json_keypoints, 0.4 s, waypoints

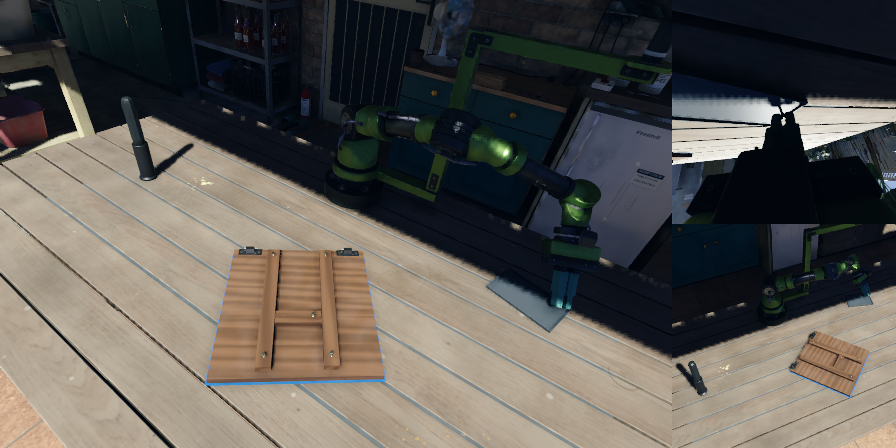R 94 568 29, 56 26 -79, -42 91 0, 6. Camera 792 431 593, -67 -40 -62, -57 82 8
{"arm": {"points": [27.4, 537.2, 124.1, 99.8, 556.6, 29.4, 89.0, 580.2, 29.5]}}

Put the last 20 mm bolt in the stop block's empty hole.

{"arm": {"points": [91.7, 440.1, 157.9, 165.2, 428.1, 63.3, 165.6, 448.1, 63.2]}}
